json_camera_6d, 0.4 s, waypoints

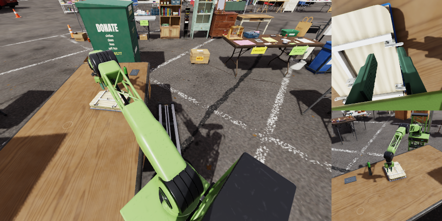R -590 -218 1207, 0 71 70, 10 -70 71, 36. Base. Camera 790, 0 -71 -71
{"arm": {"position": [-0.590, -0.218, 1.207], "rotation": [-0.995, -0.073, 0.073, 0.103, -0.700, 0.707], "gripper": 0.036}, "base": [0.000, 0.000, 0.000]}

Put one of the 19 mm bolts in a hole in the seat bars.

{"arm": {"position": [-0.590, -0.218, 1.207], "rotation": [-0.994, -0.074, 0.074, 0.105, -0.699, 0.707], "gripper": 0.036}, "base": [0.087, -0.076, 0.027]}
